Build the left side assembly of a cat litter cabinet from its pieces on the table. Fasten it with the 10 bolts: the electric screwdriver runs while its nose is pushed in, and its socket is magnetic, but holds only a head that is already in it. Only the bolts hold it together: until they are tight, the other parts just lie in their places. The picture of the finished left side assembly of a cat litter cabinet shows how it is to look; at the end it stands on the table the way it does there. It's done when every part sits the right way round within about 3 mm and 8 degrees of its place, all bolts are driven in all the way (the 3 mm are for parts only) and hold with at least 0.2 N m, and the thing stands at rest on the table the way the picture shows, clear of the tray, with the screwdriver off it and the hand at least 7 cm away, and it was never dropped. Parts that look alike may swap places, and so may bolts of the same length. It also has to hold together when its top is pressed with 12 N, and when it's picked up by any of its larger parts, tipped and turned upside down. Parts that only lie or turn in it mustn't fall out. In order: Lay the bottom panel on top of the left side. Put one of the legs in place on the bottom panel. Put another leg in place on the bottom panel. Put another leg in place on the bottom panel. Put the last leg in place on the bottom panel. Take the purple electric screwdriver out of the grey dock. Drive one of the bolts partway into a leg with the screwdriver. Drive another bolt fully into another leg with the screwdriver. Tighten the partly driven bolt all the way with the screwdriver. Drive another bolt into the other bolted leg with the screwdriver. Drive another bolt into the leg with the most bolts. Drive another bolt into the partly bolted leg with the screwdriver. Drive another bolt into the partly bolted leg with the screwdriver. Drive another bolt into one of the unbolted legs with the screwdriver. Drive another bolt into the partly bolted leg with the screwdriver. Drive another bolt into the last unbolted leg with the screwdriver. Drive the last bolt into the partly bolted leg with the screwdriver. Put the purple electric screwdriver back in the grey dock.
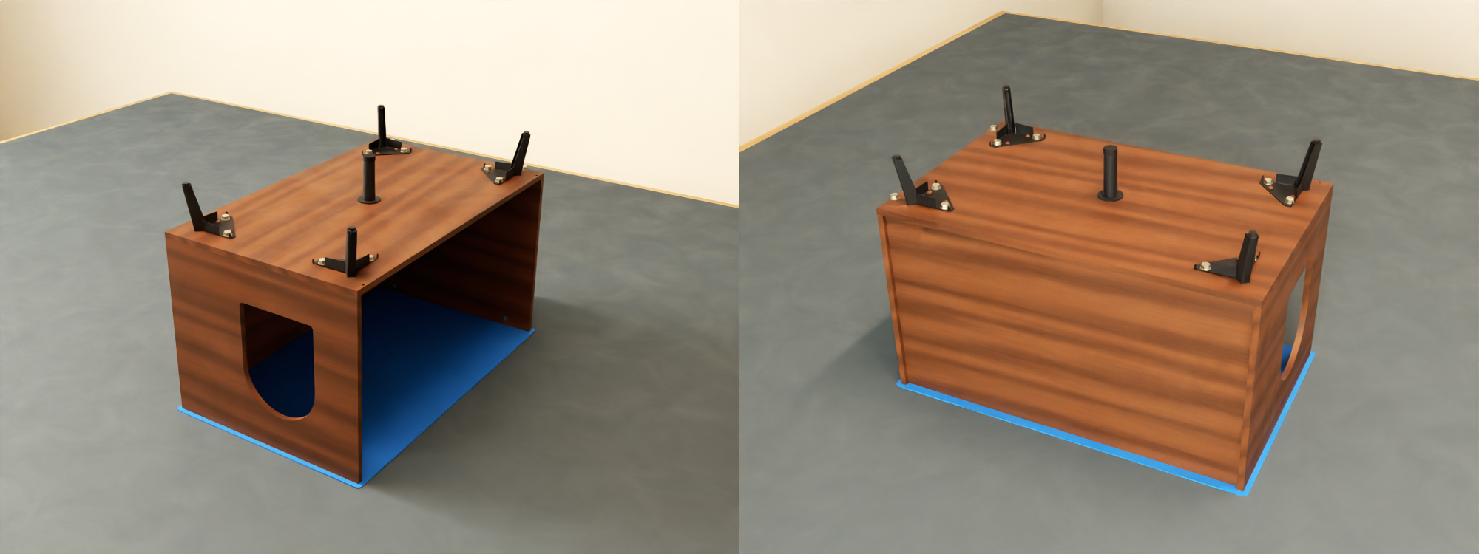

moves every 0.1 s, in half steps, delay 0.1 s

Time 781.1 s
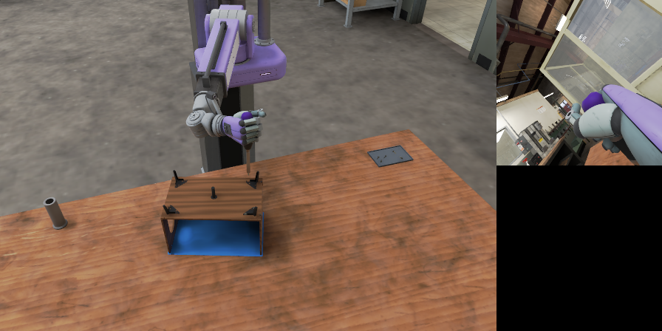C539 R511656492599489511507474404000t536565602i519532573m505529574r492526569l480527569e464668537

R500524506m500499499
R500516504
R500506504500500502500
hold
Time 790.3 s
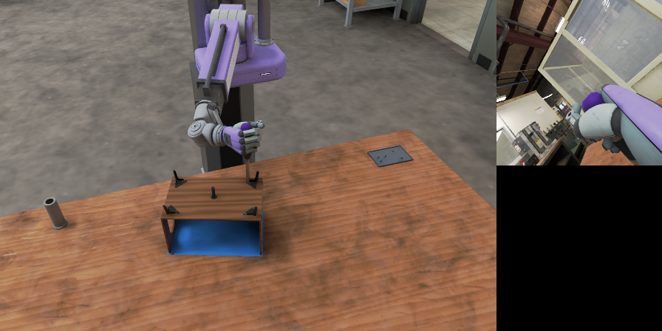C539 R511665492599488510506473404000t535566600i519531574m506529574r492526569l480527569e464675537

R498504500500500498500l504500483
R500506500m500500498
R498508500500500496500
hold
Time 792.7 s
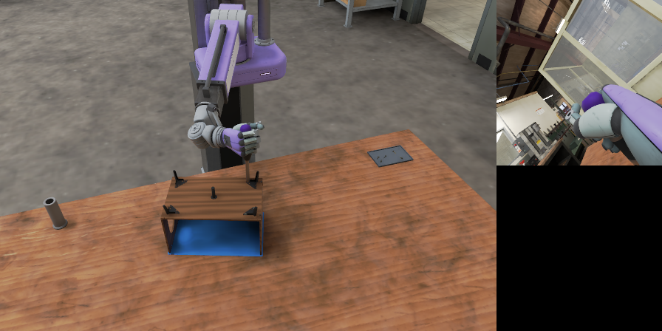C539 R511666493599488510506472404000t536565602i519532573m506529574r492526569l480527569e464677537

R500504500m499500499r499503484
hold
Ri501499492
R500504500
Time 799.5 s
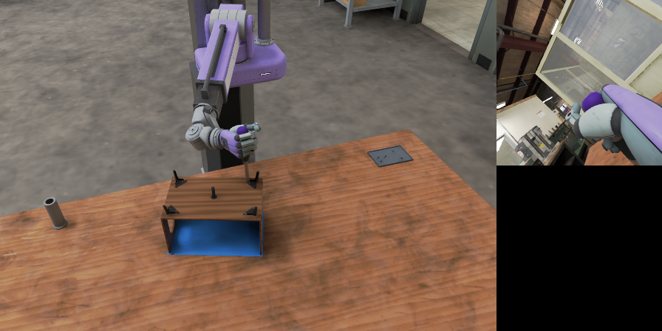C539 R507665488597479509505481402000t536565602i519532574m506529574r491526569l480527569e461678534

R460500462523502477500
R462504464523502477500
R464508466521500477500
R466508468519500479500
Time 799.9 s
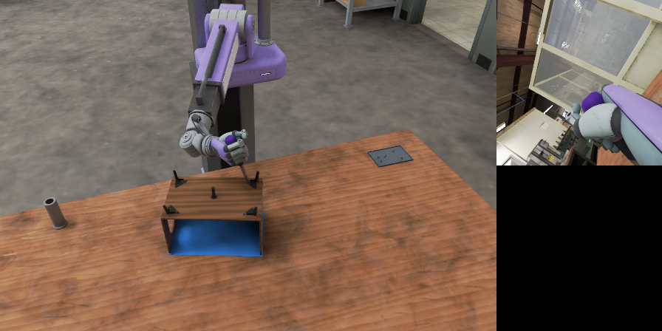C539 R499665480593462504503496400000t536565602i519531574m506529574r492526569l480527569e457681529

R472508474515502483500i501499492
R481508483511502487500l503500483
R490502493m499500498
R496494498
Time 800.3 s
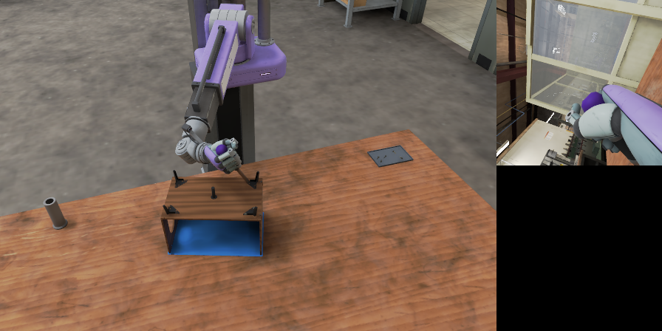C539 R493666475588452499502507400000t536565602i519531574m506529574r492526569l480527569e455684527

R498488502500500498500
R498484502
R500486502
hold
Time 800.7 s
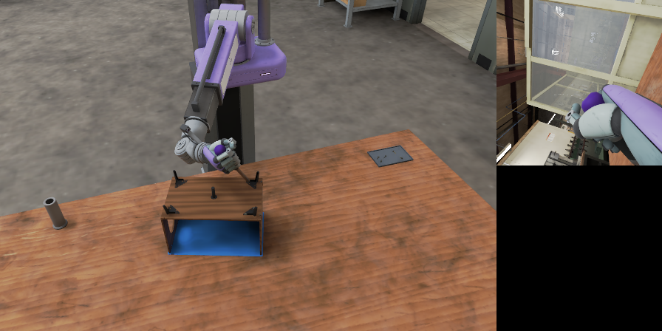C539 R493664475587451499503507400000t536565602i519531574m505529574r492526569l480527569e455682527

hold
Rm501500499
hold
hold
hold
hold
hold
Rt498504498
hold
Rl502500483
hold
Ri501499491
hold
Rl503500483
hold
Rm499500499
Rr500503484
hold
hold
hold
hold
Rm501500498
hold
hold
Rl503500483
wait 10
Rm499500499
hold
hold
Rt497505497
Ri500500491
hold
Rm501499499
Rt498504498
hold
Ri501499492
hold
Rr500503483
Rm500500498
Ri502499492
hold
hold
Rm500501499
Rt498504498
hold
hold
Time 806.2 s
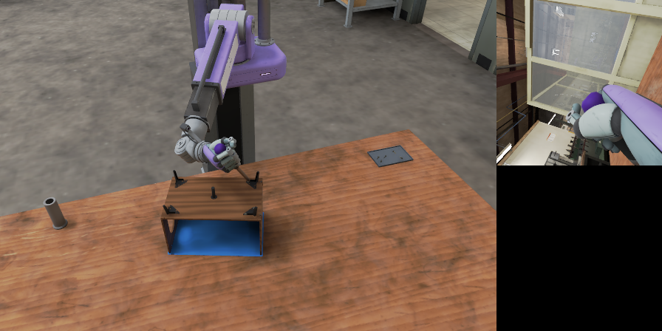C539 R493664475587451499503507400000t537565602i519531573m506529574r492526569l480527569e456682527

Rt499504498
hold
hold
hold
hold
Ri501498491m500500498
hold
hold
Ri500499491
Rm500499499
hold
hold
hold
Rt498504497
hold
hold
Rm499500498
hold
Rr499503483
hold
Rt498503499
Ri501499492m501501499
hold
Rr500503483
hold
Rt497504498
hold
hold
hold
Rm500500498
hold
hold
Rr500503483
hold
Rm500499499
Rt498503498
hold
Ri502499491
hold
hold
Rt499504498
Rm500500498
hold
hold
hold
Ri501499492
Rm500501499
hold
hold
Ri500499491
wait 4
Rm500500498
hold
Rt498504498
hold
hold
Rm500499499
hold
hold
Ri501499492
R498492500
R498480500
R498470498502502500500
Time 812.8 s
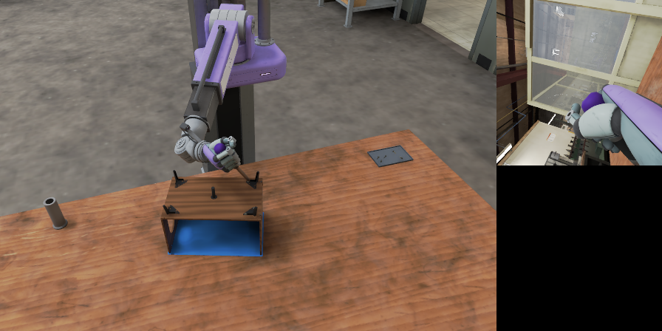C539 R493662475587451499503507400000t536565602i519531574m505528574r492526569l480527569e455681527

R498468492506504496500m500500498
R497474484510506491500
R497482476515508485500
R496492470519510481500
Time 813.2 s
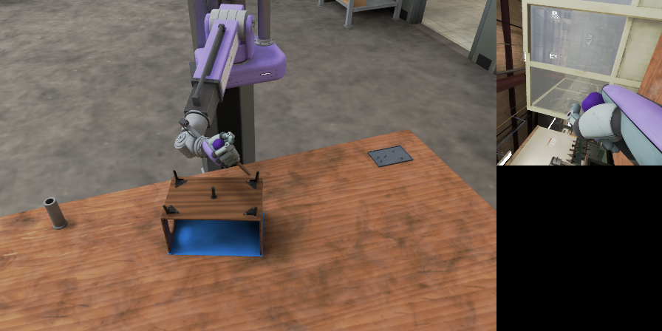C539 R492657471584446493500513401000t536565602i519531574m505529574r492526569l480527569e457677527

R496500466523510479500t497505497
R498508466525510479500
R498516470527510478500m500501499
R501522474527508478500
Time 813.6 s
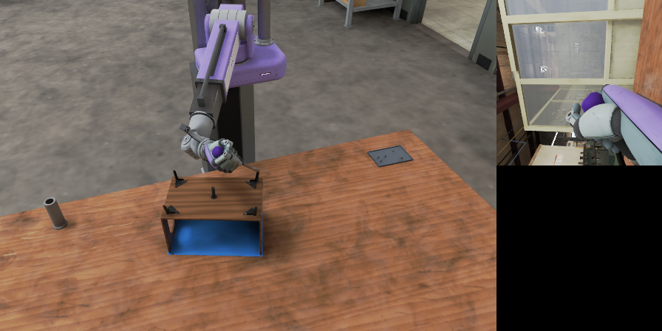C539 R491659463574436478496530405000t536566602i519531574m505529574r492526569l480527569e462678526

R501522478527506478500t498504498
R505522480529506478500
R505516484529506476500
R509510487527508476500
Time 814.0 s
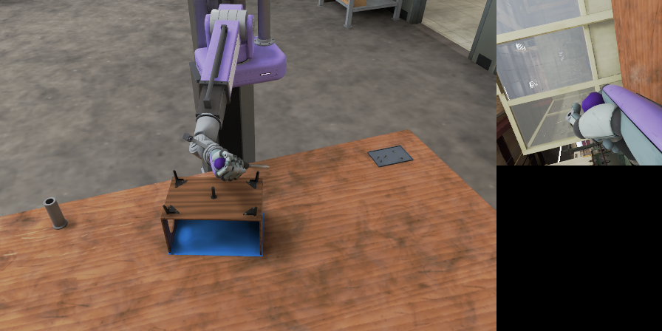C539 R491664458562431462499547412000t536565602i519531574m505529574r492526569l480527569e467680527

R511504489525508477500
R512502491525508477500
R512502491525508477500m500500498
R512502491525508475500
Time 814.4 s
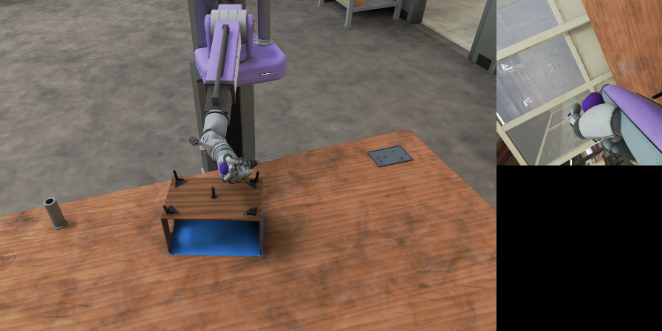C539 R493665455547429447504561421000t536565602i519531574m505529574r492526569l480527569e473678529

R512502491525508473500
R510504491523506475500m500499499
R510506491521506477500l502499482
R509508489517506481500
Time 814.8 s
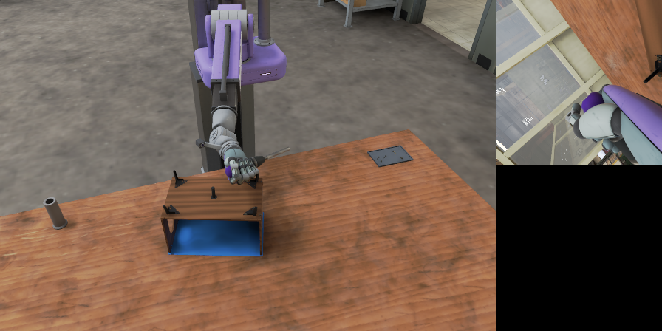C539 R495667452532431435513571431000t536565602i519531574m505529574r492526569l480527569e479675530

R507506486513504485500
R505502486510502491500
Rl503500483
hold
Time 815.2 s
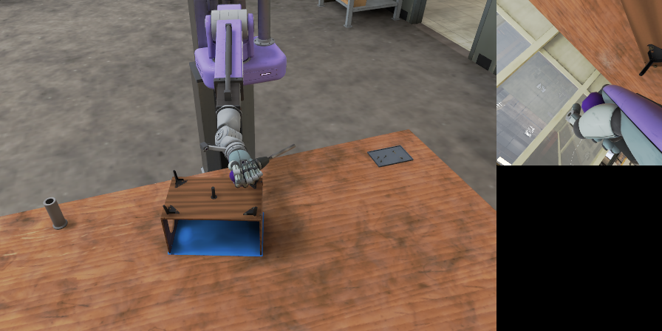C539 R496668449526433430516574435000t536565602i519531574m505528574r492526569l480527569e482674528

hold
Rm500500498
hold
Rl503500483
hold
Rt499504498
R500498502502500498500
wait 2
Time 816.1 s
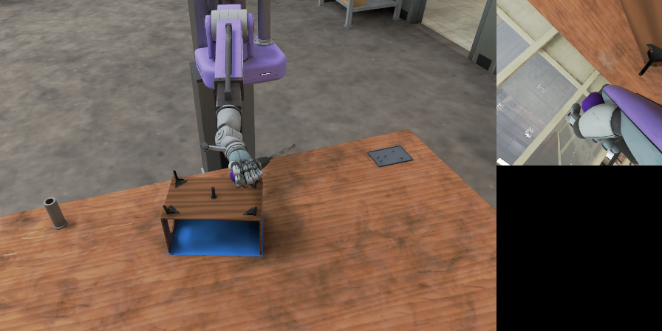C539 R496668449525434430517575436000t537565602i519531574m505529574r492526569l480527569e482674529

Rm500501499
Rl504500483
hold
hold
Ri502499492l503500483
hold
hold
Rm501500499
hold
Ri501499491
Rm500499498
hold
Ri500499492
hold
Rm499500499
Rt497504497l502500484
hold
hold
hold
Rl503500484
hold
hold
Rt498503499m501500499
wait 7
R500496500i501499492
R508498498500498500500
R516502499498496502500m499500499l503500484
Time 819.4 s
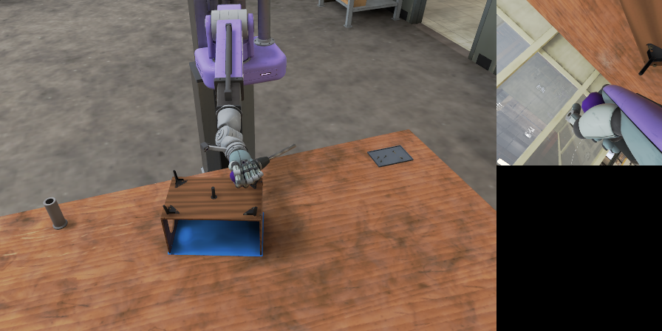C539 R497668449526433430517574435000t536565602i519531574m506529574r492526569l480527569e482674528

R529504508494494504500
R541506522492490506500
R554510535488486507500
R565514544484484507500
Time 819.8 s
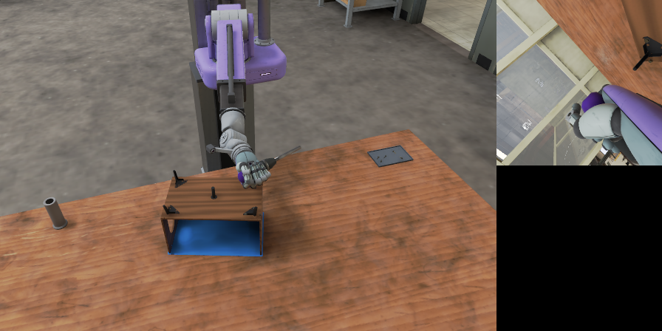C539 R505670453533430436518571432000t536565602i519531574m505529574r492526569l480527569e486678530

R573514554480484509500
R580512564476482509500
R578510568476482509500m501500498
R574508568474484509500
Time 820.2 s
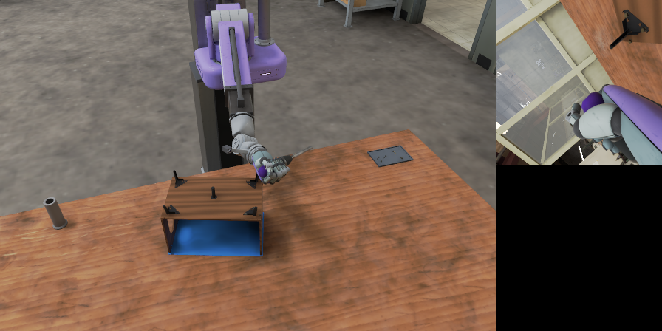C539 R521673466544424452522561424000t536565602i519531574m505529574r492526569l480527569e493686536

R572508570474484509500
R574510570474484509500l504501484
R578508570472484510500
R580508570472484510500i502499491
